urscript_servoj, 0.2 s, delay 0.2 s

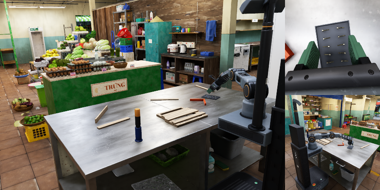R joints 36 77 34 41 50 107, 694 -345 826, 62 17 -77, 27 -96 1, 62. Torso joints 455. Base. Camera -688 1337 1415, 80 -53 -28, -56 -83 -4
servoj([0.6292, 1.3424, 0.5887, 0.7140, 0.8648, 1.8641])
rq_move(86)
set_torso([0.455])
set_base([0.000, 0.000, 0.0000])

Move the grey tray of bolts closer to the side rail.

servoj([0.6273, 1.3921, 0.5690, 0.7307, 0.8410, 1.8395])
set_base([0.000, 0.000, -0.0001])
